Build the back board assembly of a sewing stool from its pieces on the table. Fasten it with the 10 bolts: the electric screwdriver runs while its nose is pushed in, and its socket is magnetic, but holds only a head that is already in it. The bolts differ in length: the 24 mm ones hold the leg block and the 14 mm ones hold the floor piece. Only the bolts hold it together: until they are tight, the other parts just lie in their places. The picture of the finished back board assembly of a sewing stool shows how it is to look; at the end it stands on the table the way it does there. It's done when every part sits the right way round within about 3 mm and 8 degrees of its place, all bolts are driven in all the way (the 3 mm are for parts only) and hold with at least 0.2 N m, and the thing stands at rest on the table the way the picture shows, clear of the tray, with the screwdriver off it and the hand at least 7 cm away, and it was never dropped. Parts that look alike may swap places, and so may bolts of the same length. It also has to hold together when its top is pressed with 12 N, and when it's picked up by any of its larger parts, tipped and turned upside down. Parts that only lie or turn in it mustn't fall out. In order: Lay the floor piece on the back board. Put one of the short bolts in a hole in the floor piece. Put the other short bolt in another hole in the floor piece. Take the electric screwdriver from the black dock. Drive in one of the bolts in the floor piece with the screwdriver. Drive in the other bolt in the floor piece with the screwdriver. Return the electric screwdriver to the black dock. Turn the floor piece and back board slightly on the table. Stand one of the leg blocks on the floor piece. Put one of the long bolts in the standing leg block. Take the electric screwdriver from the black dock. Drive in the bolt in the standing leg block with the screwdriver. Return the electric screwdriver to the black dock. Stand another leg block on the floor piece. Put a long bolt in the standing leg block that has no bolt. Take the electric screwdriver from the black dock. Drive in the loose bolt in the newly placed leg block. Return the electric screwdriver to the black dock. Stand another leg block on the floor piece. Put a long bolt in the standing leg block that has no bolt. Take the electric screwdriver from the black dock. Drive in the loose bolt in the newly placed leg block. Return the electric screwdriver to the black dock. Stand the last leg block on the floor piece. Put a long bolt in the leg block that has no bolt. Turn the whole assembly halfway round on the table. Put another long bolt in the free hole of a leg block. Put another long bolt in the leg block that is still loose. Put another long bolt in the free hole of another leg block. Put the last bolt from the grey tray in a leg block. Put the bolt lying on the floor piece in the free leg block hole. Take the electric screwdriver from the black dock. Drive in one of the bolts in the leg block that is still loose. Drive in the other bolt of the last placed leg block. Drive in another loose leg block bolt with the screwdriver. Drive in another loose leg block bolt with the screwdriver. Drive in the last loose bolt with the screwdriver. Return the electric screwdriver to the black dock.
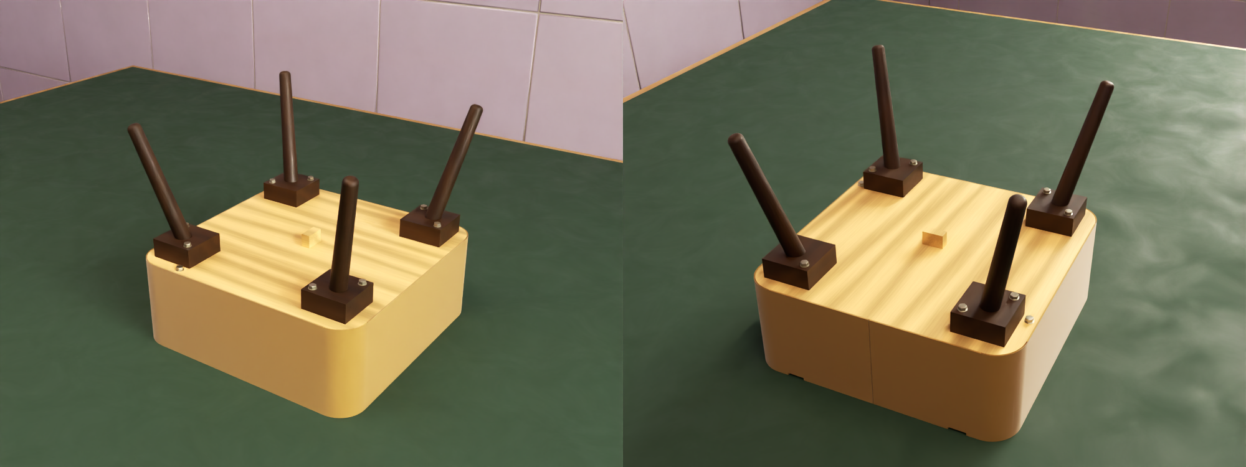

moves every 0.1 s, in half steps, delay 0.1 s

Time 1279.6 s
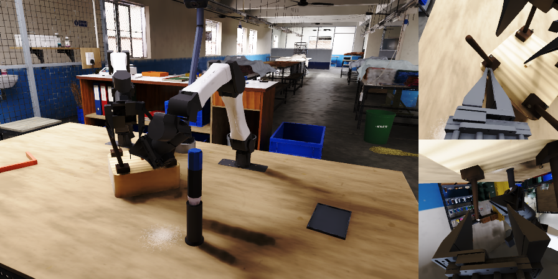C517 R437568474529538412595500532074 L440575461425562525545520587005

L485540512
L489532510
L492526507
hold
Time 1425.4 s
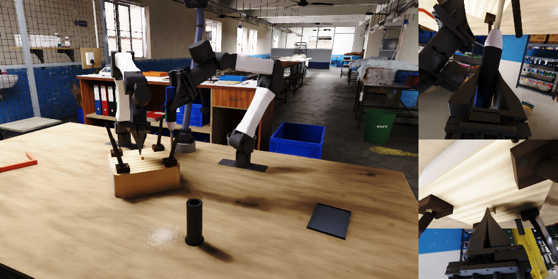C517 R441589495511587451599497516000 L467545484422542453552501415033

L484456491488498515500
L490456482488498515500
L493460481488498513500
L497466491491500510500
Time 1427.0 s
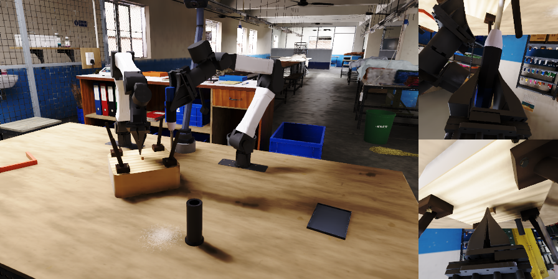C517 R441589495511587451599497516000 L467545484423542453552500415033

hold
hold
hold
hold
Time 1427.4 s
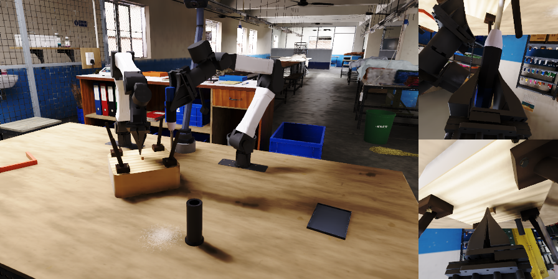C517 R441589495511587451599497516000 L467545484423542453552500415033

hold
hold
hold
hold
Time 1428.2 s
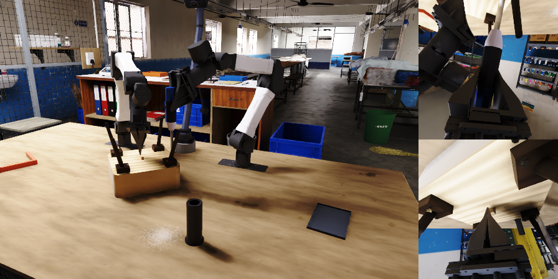C517 R441589495511587451599497516000 L467545484423542453552500415033

hold
hold
hold
hold
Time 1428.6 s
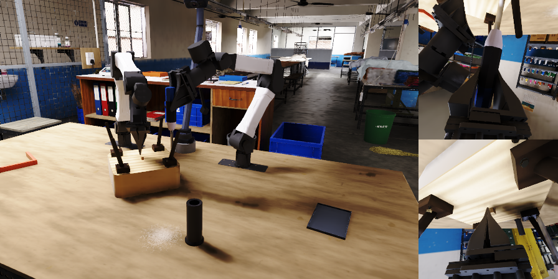C517 R441589495511587452599497516000 L467545484423542453552500415033

hold
hold
hold
hold
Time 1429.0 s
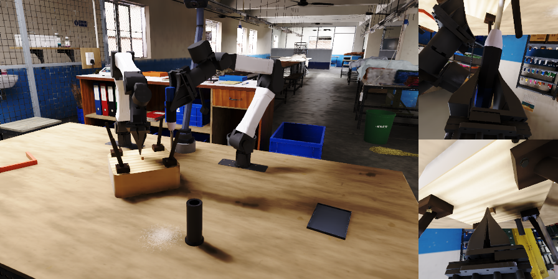C517 R441589495511587452599497516000 L467545484423542453552500415033

hold
hold
hold
hold
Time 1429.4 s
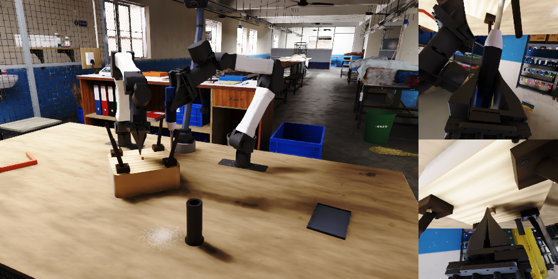C517 R441589495511587452599497516000 L467545484423542453552500415033

hold
hold
hold
hold
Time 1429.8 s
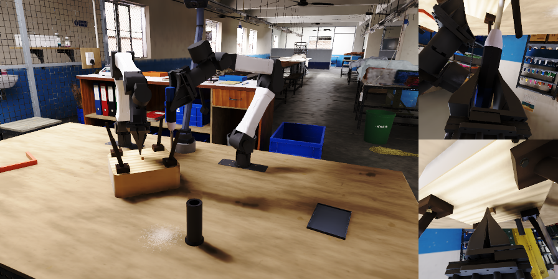C517 R441589495511587452599497516000 L467545484423542453552500415033

hold
hold
hold
hold
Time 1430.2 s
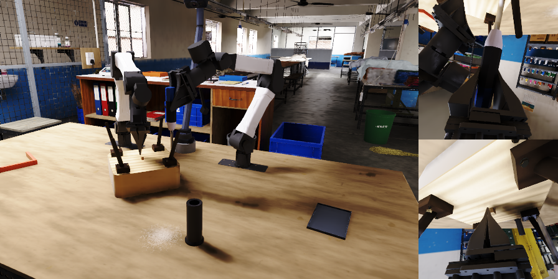C517 R441589495511587452599497516000 L467545484423542453552500415033

hold
hold
hold
hold
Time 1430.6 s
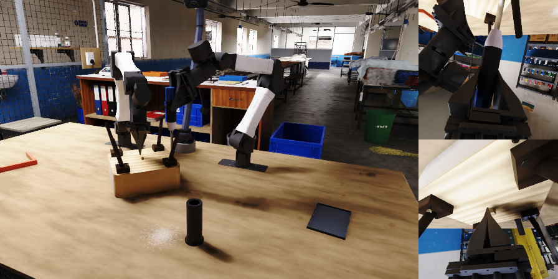C517 R441589495511587452599497516000 L467545484423542453552500415033

hold
hold
hold
L501478496494500506500
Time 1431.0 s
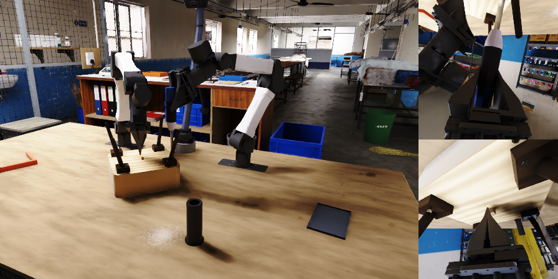C517 R441589495511587452599497516000 L467545484423542453552500415033

L508506499499500498500
L517536505506500487500
L526560514511500477500
L537586521518500468500
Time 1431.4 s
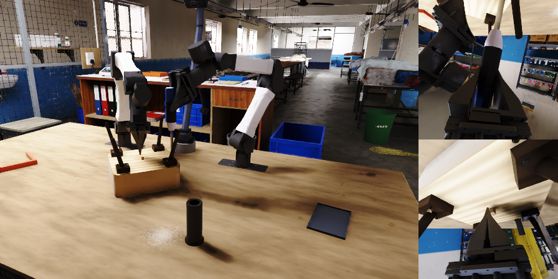C517 R441589495511587452599497516000 L467546484423543453552500415033

L552610528525500457500
L566632538531500449500
L580652546537498438500
L588666552542498432500
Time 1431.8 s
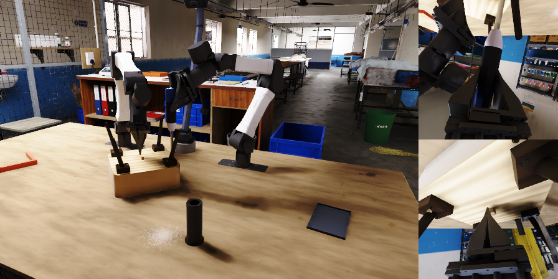C517 R441589495511587452599497516000 L467547484423544453552500415033

L589666553
L589664553542500432500
hold
L591662553
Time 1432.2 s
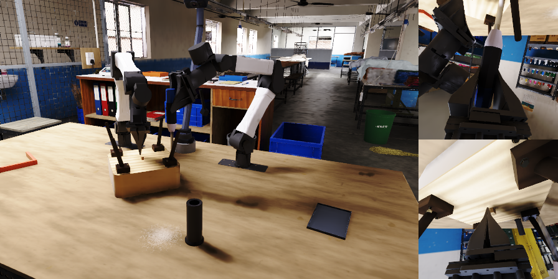C517 R441589495511587452599497516000 L468548484423544453552500415033

hold
hold
L590662551
hold
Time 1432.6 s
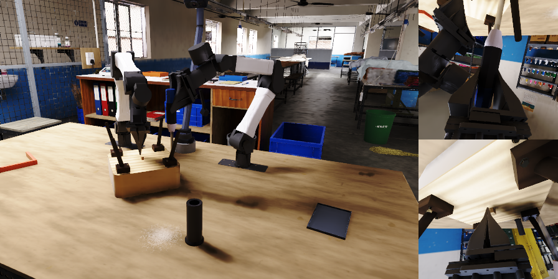C517 R441589495511587452599497516000 L467548484423544453552500414033

hold
hold
hold
L591662553
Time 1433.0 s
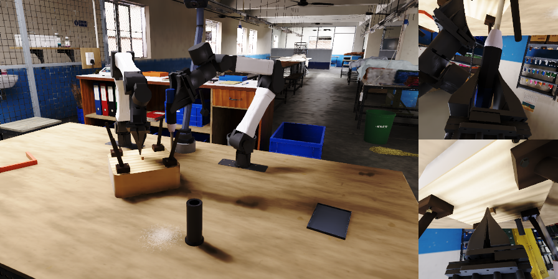C517 R441589495511587452599497516000 L467548484423544454552500414033

hold
hold
hold
hold
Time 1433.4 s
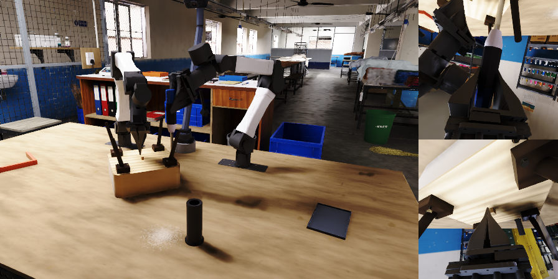C517 R441589495511587452599497516000 L468549484423544454552500414033

hold
hold
hold
hold
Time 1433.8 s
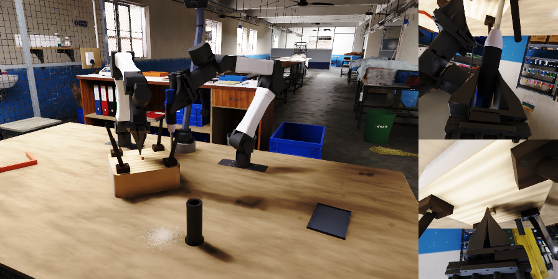C517 R441589495511587452599497516000 L467549484423544454552500414033

L590662551
hold
hold
L591660553
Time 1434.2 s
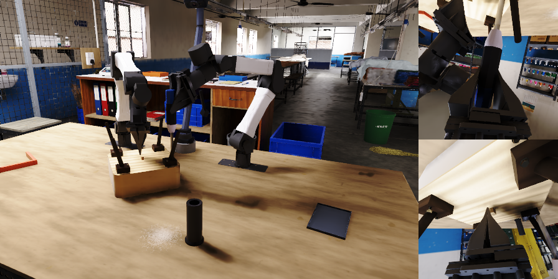C517 R441589495511587452599497516000 L467549484423544454552500414033

hold
hold
L593662552
hold
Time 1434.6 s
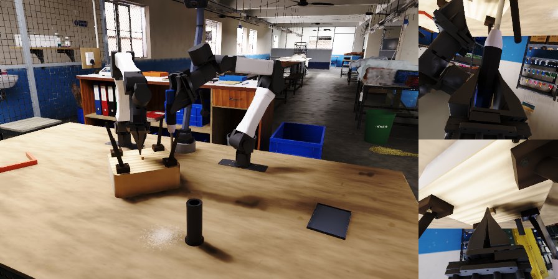C517 R441589495511587452599497516000 L467549484423544454552500414033

L591662553
L590662551
hold
hold
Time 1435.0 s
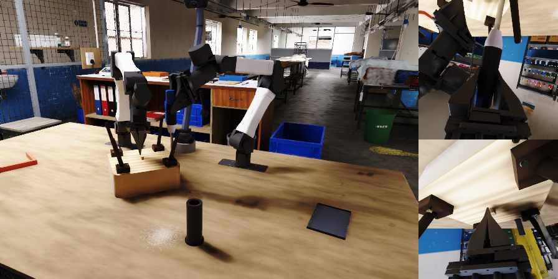C517 R441589495511587452599497516000 L467549484423544454552500414033

hold
hold
hold
hold
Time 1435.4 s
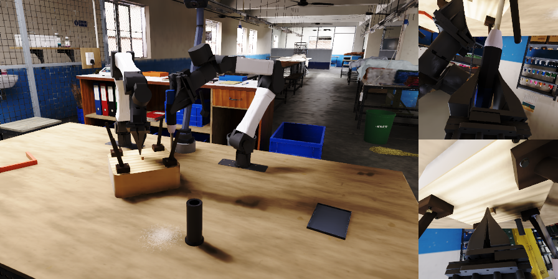C517 R441589495511587452599497516000 L467549484423544454552500414033

L591662553
hold
hold
L591662553541500430500
